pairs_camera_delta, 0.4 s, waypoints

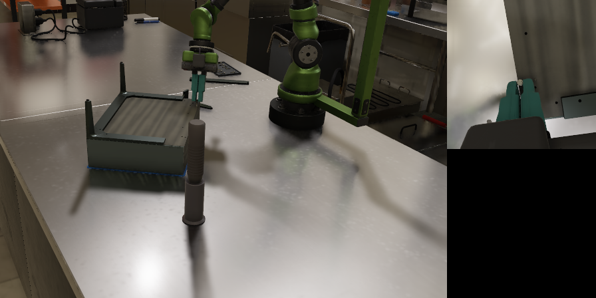R -72 -143 1417, -8 99 7, -100 -9 5, 6. Camera 604, 5 -89 -44

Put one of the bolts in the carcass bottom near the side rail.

position x=+0 y=+2 z=+2 rotation rx=+0.1 ry=+0.0 rz=+0.0 grip=+15
